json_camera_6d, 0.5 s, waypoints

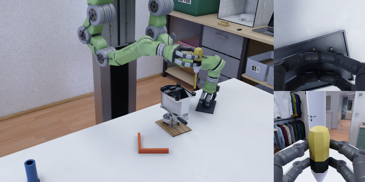R 262 -139 1317, 88 29 -39, -48 39 -79, 26, tips 18 -21 145, 18 21 145, -18 21 146, -18 -21 146. L 394 75 1716, -9 86 50, 60 -36 72, 0, tips 18 6 129, 18 -6 129, -18 -7 129, -18 7 129. Base. Camera 1597, 1 -89 -45
{"right": {"position": [0.262, -0.139, 1.317], "rotation": [0.074, -0.875, -0.479, -0.476, 0.391, -0.788], "gripper": 0.026, "thumb": [0.018, -0.021, 0.145], "index": [0.018, 0.021, 0.145], "middle": [-0.018, 0.021, 0.146], "ring": [-0.018, -0.021, 0.146]}, "left": {"position": [0.394, 0.075, 1.716], "rotation": [-0.796, -0.363, 0.485, 0.599, -0.357, 0.717], "gripper": 0.000, "thumb": [0.018, 0.006, 0.129], "index": [0.018, -0.006, 0.129], "middle": [-0.018, -0.007, 0.129], "ring": [-0.018, 0.007, 0.129]}, "base": [0.000, 0.000, 0.000]}

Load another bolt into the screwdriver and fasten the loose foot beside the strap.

{"right": {"position": [0.261, -0.140, 1.317], "rotation": [0.073, -0.875, -0.478, -0.476, 0.391, -0.788], "gripper": 0.011, "thumb": [0.018, 0.011, 0.129], "index": [0.017, -0.025, 0.116], "middle": [-0.019, -0.026, 0.114], "ring": [-0.019, 0.023, 0.119]}, "left": {"position": [0.394, 0.059, 1.708], "rotation": [-0.796, -0.363, 0.484, 0.599, -0.357, 0.717], "gripper": 0.000, "thumb": [0.018, 0.001, 0.126], "index": [0.018, 0.002, 0.124], "middle": [-0.018, 0.002, 0.124], "ring": [-0.018, -0.001, 0.125]}, "base": [0.000, 0.000, 0.000]}
